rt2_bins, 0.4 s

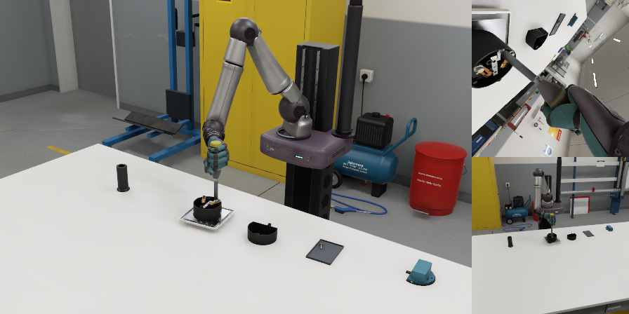R 542 -36 204, 100 6 -7, -7 99 -14, 0, tips 37 65 102, 20 34 72, 5 33 72, -9 29 69, -21 28 67. Base. Camera 1727 956 880, -74 -55 -38, -60 80 1

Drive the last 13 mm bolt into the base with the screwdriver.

0 128 128 127 128 128 128 255 128 128 128 128 128 128 128 128 128 128 128 128 128 128 128 128 128 128
